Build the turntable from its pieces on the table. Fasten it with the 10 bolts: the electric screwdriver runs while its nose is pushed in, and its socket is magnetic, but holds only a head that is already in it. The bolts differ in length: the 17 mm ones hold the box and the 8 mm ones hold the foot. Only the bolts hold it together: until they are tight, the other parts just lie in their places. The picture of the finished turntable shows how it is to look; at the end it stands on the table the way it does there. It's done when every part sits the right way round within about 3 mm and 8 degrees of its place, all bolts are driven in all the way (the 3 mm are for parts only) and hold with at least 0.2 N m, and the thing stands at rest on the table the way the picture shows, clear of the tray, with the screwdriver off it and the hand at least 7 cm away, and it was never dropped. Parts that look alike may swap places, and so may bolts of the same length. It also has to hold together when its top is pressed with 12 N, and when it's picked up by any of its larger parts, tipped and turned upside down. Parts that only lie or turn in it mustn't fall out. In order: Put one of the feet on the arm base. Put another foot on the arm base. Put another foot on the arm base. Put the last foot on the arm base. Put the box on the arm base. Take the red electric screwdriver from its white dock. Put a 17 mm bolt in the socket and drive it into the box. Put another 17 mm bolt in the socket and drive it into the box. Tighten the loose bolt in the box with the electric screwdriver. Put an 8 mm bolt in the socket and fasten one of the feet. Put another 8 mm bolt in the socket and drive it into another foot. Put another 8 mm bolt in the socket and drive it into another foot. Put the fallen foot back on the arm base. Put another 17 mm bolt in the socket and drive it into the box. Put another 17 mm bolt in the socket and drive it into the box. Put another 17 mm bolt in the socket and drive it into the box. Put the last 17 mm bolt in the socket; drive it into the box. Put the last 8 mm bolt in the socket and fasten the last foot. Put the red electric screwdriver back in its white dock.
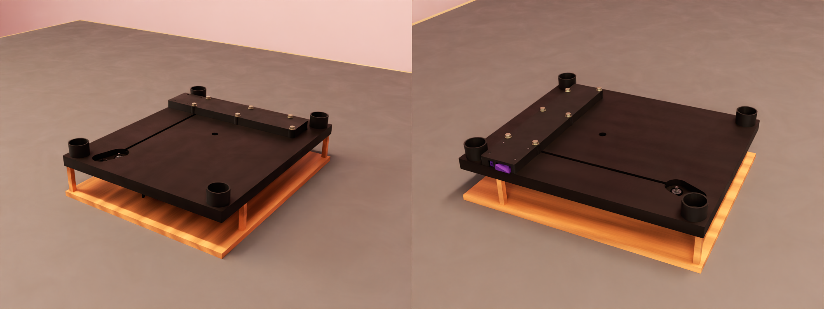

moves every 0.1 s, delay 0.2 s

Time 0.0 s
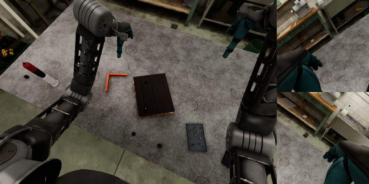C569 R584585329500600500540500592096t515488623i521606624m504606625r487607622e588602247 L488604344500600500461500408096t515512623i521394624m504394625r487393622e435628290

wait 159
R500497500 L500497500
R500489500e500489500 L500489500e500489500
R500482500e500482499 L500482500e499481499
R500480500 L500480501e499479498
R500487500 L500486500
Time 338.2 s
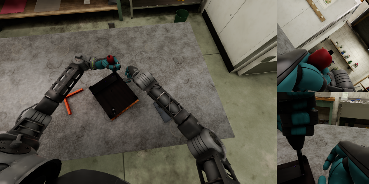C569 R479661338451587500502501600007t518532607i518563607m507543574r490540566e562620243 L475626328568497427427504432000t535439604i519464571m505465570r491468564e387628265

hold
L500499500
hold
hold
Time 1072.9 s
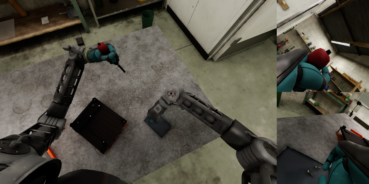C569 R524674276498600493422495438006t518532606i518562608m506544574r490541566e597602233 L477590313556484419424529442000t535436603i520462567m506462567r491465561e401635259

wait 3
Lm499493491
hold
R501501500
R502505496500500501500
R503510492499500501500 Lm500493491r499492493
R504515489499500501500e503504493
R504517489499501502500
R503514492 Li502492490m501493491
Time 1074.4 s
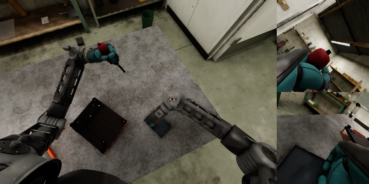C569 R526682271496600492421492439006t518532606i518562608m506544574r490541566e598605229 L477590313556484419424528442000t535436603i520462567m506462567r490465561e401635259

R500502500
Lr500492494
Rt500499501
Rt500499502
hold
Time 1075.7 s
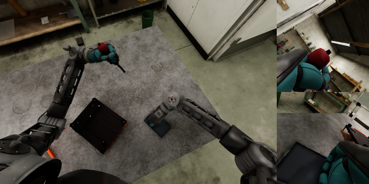C569 R526684271496600492421492439000t518537603i519558606m506544572r490541564e597606229 L477590313556484419424529442000t535436603i520462567m506462567r491465561e401635259

R499505498t500502501i500498500m500500497r500500497
Ri500498500m500500497r500500497 Li500492490
Rt500502501i500498500m500500497r500501497
Rm500500497 Lm499493491
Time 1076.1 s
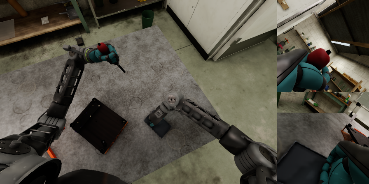C569 R526684271496600492422492439000t518540603i519555605m506544568r490541560e597606229 L477590313556484419424529442000t535436603i520462567m506462567r490465561e401635259

R500504499m500500497r500501498 Li501492490
R500503499m500501498r500501498
Ri500497500
R500502499m500501499r499501499 Lm500493491
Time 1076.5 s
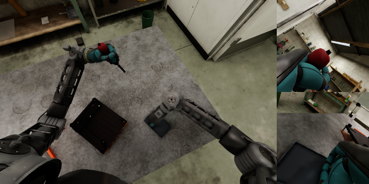C569 R526684271496600492422492439000t518541603i519555605m506544564r490542557e597606229 L477590313556484419424529442000t535436603i520462567m505462567r490465561e401635259

Rt501502500
R500502499t501503500i501497499
Rt500502500 Lm501493491
Rt500501501i500499500m500500501r500500501
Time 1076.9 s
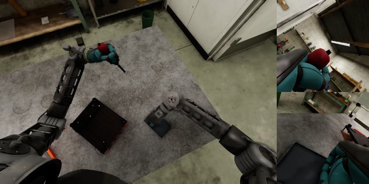C569 R526684271496600492422492439000t518540604i519554606m506545563r489543556e597606229 L477590313556484419424529442000t535436603i520462567m505462567r490465561e401635259

R501502499m500499502r501499502
Rm500499503r501499502 Li502492490
Rr500499502
Rm500500502
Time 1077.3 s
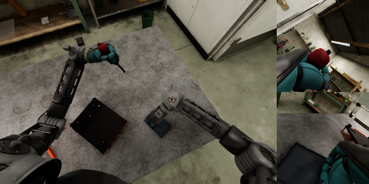C569 R526683271496600492422492439000t517541604i519554606m506544564r490542557e597606229 L477590313556484419424529442000t535436603i520462567m506462567r490465561e401635259

Rr500500501
Rr500500501
Rm500500501
R500501500 Li501492490
hold
R500500500t501501500i500498499
R500499500
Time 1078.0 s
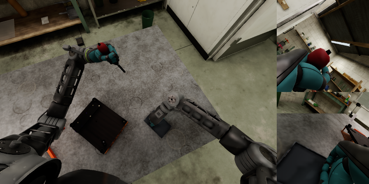C569 R526683271496600492422492439000t517541604i519554606m507544567r490542559e597606229 L477590313556484419424529442000t535436603i520462567m506462567r490465561e401635259

R501496500
R501494500
R501492501t500502499i500498499
R500492501t500503499i500497499m500500499
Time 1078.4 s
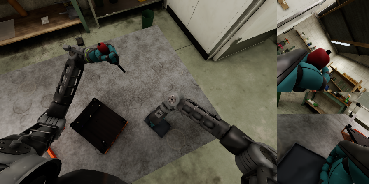C569 R526683271496600492421492439000t518541605i519554606m507544567r490542559e598606229 L477590313556484419424529442000t535436603i520462567m506462567r490465561e401635259

R500494501r500500499 Lm500493491
R500498501t501504498i501496498m500501498r500501498
Rt501505498i501495498m500501498
Rm500501498r500501498
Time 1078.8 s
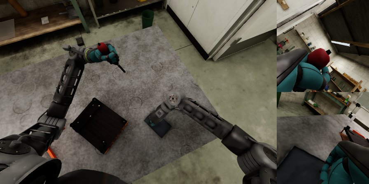C569 R526680271496600492422492439000t518541605i519554607m507544566r490542559e599605229 L477590313556484419424529442000t535436603i520462567m506462567r490465561e401635259

Rm500500498 Li500492490r500492493
Rt500505497
Rr500500499
hold
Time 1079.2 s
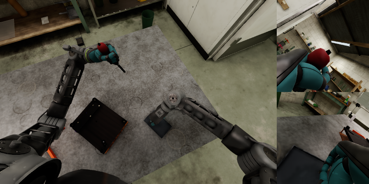C569 R526680271496600492421492439000t518541606i519554607m507545564r490543557e598605229 L477590313556484419424529442000t535436603i520462567m506462567r491465561e401635259

Lm499493492
Li501492490
hold
hold
Lm500493491
Lr499492494
hold
Li502492490m501493491
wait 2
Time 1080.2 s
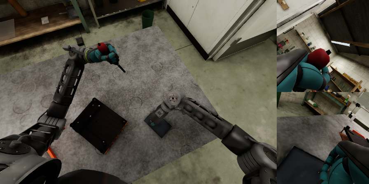C569 R526680271496600492421492439000t518541605i519554607m507545563r490543556e598605229 L477590313556484419424529442000t535436603i520462567m505462567r490465561e401635259

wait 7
Li501492490
hold
hold
hold
R500498500 Lm500494491
R499489500e503493502
R499478501499501500500
R501470504496506498500
R502468507493512496500
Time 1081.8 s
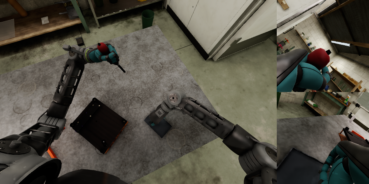C569 R526677271496600492421492439000t518541605i519554607m507545563r490543556e599604229 L477590313556484419424528442000t535436603i520462567m506463567r490465561e401635259

R503470508491515495500
R503475507491516495500 Li500492491r500492494
R504480508491517496500e506489501
R505484509490517497500
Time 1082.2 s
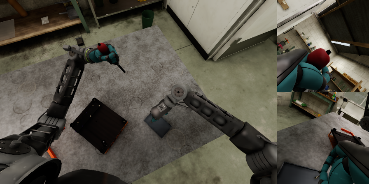C569 R527664273499598482411491455000t518541605i519554607m507545563r490543556e602599230 L477590313556484419424529442000t535436603i520462567m506463567r490465561e401635259

R506490509490516497500 Li501492490
R505496508490516498500t500506496
R504499508490516498500 Lr500492493
R505500508490516499500
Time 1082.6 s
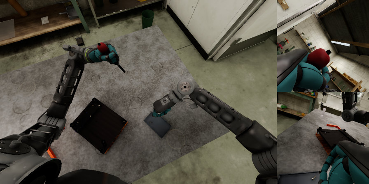C569 R529658276498595469403491479000t518541605i519554607m507545563r490543556e603595230 L477590313556484419424529442000t535435603i520461567m506462567r491465561e401635259

R505500509490516500500
R504501508490516500500 Lm499493491
R505501508490516500500
R506500508490516501500e504500495
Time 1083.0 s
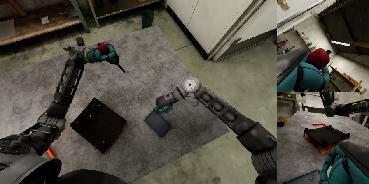C569 R531657279490589456400491504000t518541605i519554607m507545563r490543556e604596229 L477590313556484419424529442000t535435603i520461567m505462567r491465561e401635259

R506501508491516502500 Lr499492494
R506501508491517503500 L501500499m500493491
R505501507490517504500 L508502493501500499500i502492490e501501495
R506502507490516504500 L517505484502500498500
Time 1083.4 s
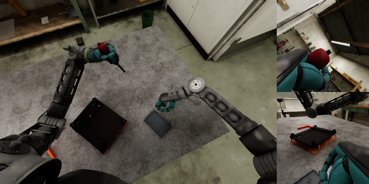C569 R532657282477582447405492529000t518541605i519554607m507545563r490543556e605597227 L477590313556484419424529442000t535435603i520461567m505462567r491465561e401635259

R506502508491516504500 L526509476502500496500m501493491
R507501508492516505500 L532512470502500496500
R507501507492516506500 L535512468503500496500
R506501506492516506500 L535511469503499495500
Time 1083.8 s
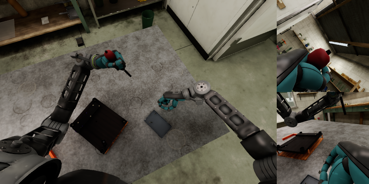C569 R534657285458572444415492553000t518541605i519554607m507545563r490543556e606600223 L485593306556483419425533442000t535435603i520461567m505462567r491465561e404638255

R506500506493516507500e506504486 L533510470503499495500
R506500506493517507500 L531510469503500496500
R506501505493517508500 L531511469503500496500
R505500505494516508500 L532511469504499496500i501492489e509503485
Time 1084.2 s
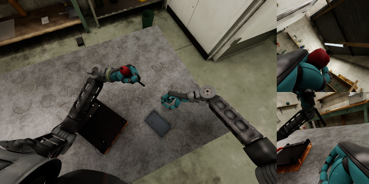C569 R536657288439561449431492572000t518541605i519554607m507545563r490543556e608602217 L500598292555482418428540443000t535435603i520461567m506462567r491465561e411643245

R505500505495516508500 L534511469504499496500e504501491
R505500506495516509500 L534511470503500496500r499492493e503501495
R505500505495516509500e498517476 L530513475502500496500m500493491e504501498
R505499504496516509500i501496498e495521473 L525515482502500497500e503501502
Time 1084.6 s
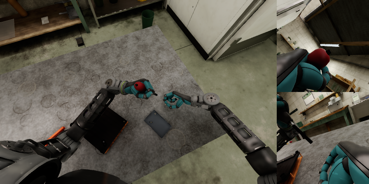C569 R537657291421548461452492587000t518541605i519554607m507545563r490543556e610605210 L514603279554482418431547445000t535435603i520462567m506462567r491465561e416644239

R504500503497514508500t501506496 L516514492e500500506
R503499504498510506500e497510485 L508511499i500492490e498499507
R502499503499505503500i500496498 L503506503
R500500501499502501500
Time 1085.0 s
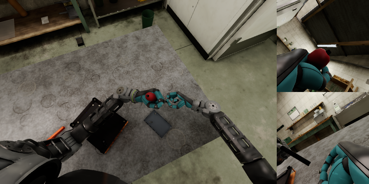C569 R539656293410536477473493596000t518541605i520554607m507545563r490543556e609611201 L523609272553481417433551445000t535435603i520462567m506463567r490466561e418645239

R500500500 L500500500
hold
hold
Li501492490r500492494
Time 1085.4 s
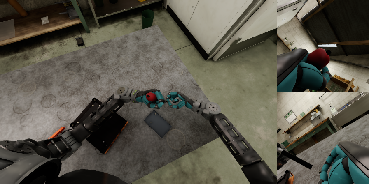C569 R539656294408534479476494597000t517541605i519554607m507545563r490543556e608613199 L524610272553481417433550445000t535435603i520461567m506462567r490465561e418645240

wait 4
Li502492490
hold
Lm499493491
hold
hold
hold
Lm500493491
hold
hold
Li501492489
Lr499492494
hold
Lm501493491
hold
hold
hold
Li500492490
Ri501496499
Lm500493491
hold
hold
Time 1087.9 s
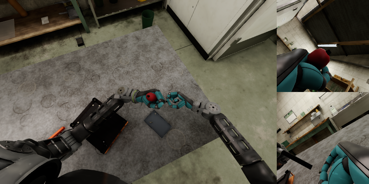C569 R539656294408534479476494597000t517541605i519554607m507545563r490543556e608613199 L524610273553481417433550445000t535435603i520461567m506462567r490465561e418645240

hold
Li501492490
hold
R500499501499498500500
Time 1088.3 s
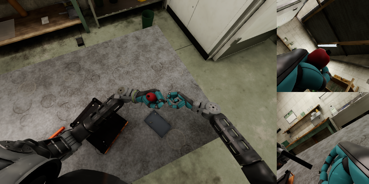C569 R539656294408534479476494597000t518541606i519554608m507545563r490543556e608613199 L524610273553481417433550445000t535435603i520461567m506462567r490465561e418645240

R499499501497495499500
R499499501495491498500
R499500501493488498500
R499499502492486498500 Li502492489
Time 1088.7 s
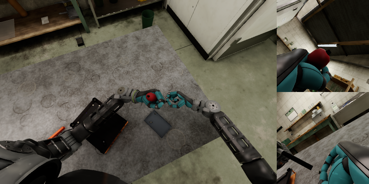C569 R539656294410534474471497596000t518541606i519553608m507545563r490543556e608612201 L524610273553481417433550445000t535435603i520461567m506462567r490465561e418645240

R499499501492486498500
R498499501492486497500
R498499501492485497500
R498498502492485497500
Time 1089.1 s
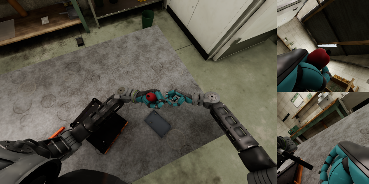C569 R539655293418532453453508588000t518541606i519553608m507545563r490543556e606610211 L524610273553481417433550445000t535435603i520462567m506462567r490465561e418645240

R498498502492485497500
R498499501491486498500
R498500500491486498500 Li501492490m499493491
R498499500493487497500
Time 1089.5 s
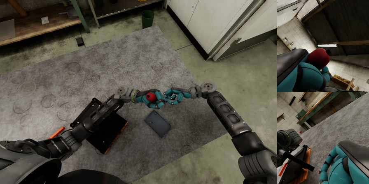C569 R539654293432528432435521573000t518541606i519553608m507545563r490543556e601608223 L524610272553481417433550445000t535435603i520462567m506462567r490465561e418645240

R498498501495489498500
R499499501496493499500 Lm500493491
R500499500
Lr500492493
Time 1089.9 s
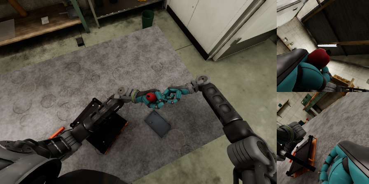C569 R539654293446522419425529559000t518541606i519553608m507545563r490543556e592606234 L524610273553481417433550445000t535435603i520462567m505462567r490465561e418645240

hold
Rt502507495
hold
hold
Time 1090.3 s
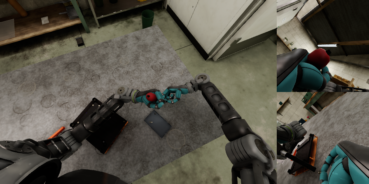C569 R539654292447522418424530558000t518541606i519553608m507545563r490543556e591606236 L524610273553481417433550445000t535435603i520462567m505463567r491466561e418645240

hold
Lm501493491
Li500492490
Lr499492494
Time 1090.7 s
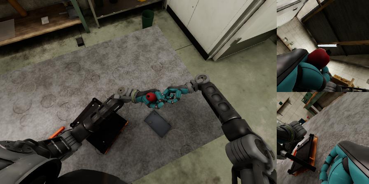C569 R539654292447522418424530558000t518541606i520554608m507545563r490543556e591606236 L524610273553481417433550445000t535435603i520462567m505463567r491466561e418645240

hold
hold
hold
Lm500493491
Li501492490
hold
hold
hold
hold
Li502492490
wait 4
R500499501
R500496501500499499500
R500495501
R500496501500500499500 Li501492490r500492494
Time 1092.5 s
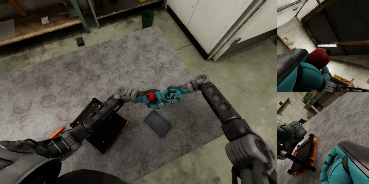C569 R539654293447522418424530558000t518541606i520554608m507545563r490543556e591606236 L524610272553481417433550445000t535435603i520462567m506462567r490465561e418645240

hold
hold
R499500500 Lm499493491
R499499500
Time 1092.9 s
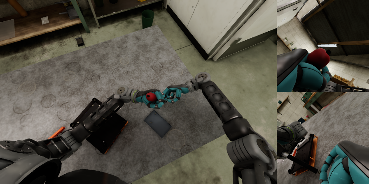C569 R539652293447522418424531557000t518541606i520554608m507545563r490543556e592605236 L524610272553481417433550445000t535435603i520462567m506462567r491465561e418645240

R499498500
hold
R499498501 Li500492489r499492494
Lm500493491
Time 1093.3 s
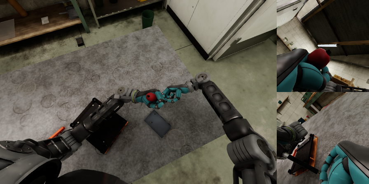C569 R538652293447522418424531557000t518541606i520554608m507545563r490543556e592605235 L524610272553481417433550445000t535435603i520462567m505462567r491465561e418645240

hold
R499499500
R499498500
Lm501493491
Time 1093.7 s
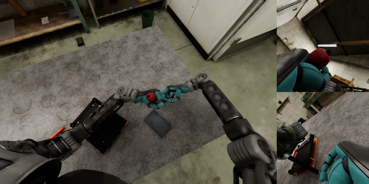C569 R538651293447522418424531557000t518541606i519554608m507545563r490543556e592605236 L524610273553481417433550445000t535435603i520462567m505462567r490465561e417645240

R500499500 Li501492490
R501499499
R500500499
R497501501e500498502
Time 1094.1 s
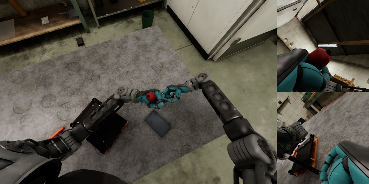C569 R538651293447522418424531557000t518541605i519554608m507545563r490543556e592605235 L524610273553481417433551445000t535435603i520461567m506462567r490465561e417645240

R497501501
R501499499 Li502492489
hold
R499500500
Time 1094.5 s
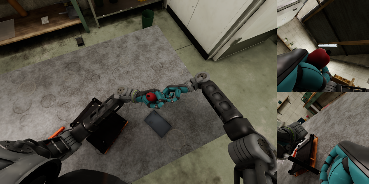C569 R537651293447522418424531557000t518541605i519554608m507545563r490543556e592604236 L524610273553481418433550445000t535435603i520461567m506462567r490465561e417645240

hold
R500498500
R501498498 Lm500493491
R499500499
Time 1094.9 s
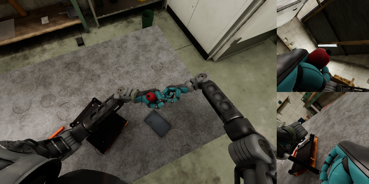C569 R537651293447522418424531557000t518541605i519554608m507545563r490543556e592604236 L524610273553481418433550445000t535435603i520462567m506462567r490465561e417645240

R497501500 Li501492490
R499500499
Lm499493491
R500501500 L501499500
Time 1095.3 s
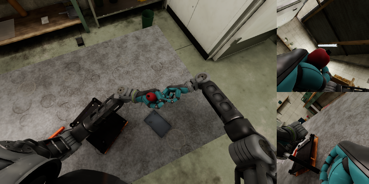C569 R537651292447522418424531557000t518541605i519554608m507545563r490543556e593604235 L524610273553482418433550445000t535435603i520462567m506462567r490465561e417645240

R499502501
R499501500
R501500499
Li500492489r500492493
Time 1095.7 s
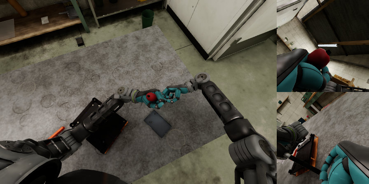C569 R537651292447522418424531557000t518541605i519554608m507545563r490543556e593604235 L524610273553481418433550445000t535435603i520462567m505462567r490465561e417645240

Rt501506496
Lm500493492
hold
hold
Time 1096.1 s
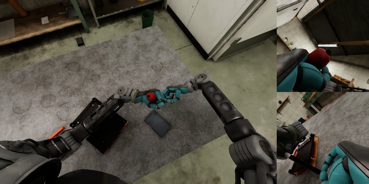C569 R537651292447522418424531557000t518541605i519554608m507545563r490543556e593604235 L524610273553481417433550445000t535435603i520462567m505462567r491466561e417645240

Ri500496497 Lm501493491
Li501492490r499492494
R500500500501501500500
R500500500504507501500
R501499500507513503500
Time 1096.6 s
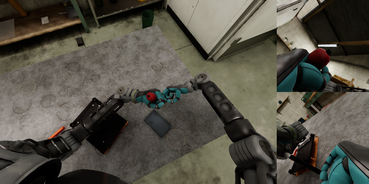C569 R537651292447523418424531557000t518541605i519554608m507545563r490543556e593604235 L524610273553481417433550445000t535435603i520461567m506462567r491466561e418645240

R502499499509515503500
R502499499509516503500
R501500499509516503500t502505497e519504468 Li502492489
R500500499509516504500
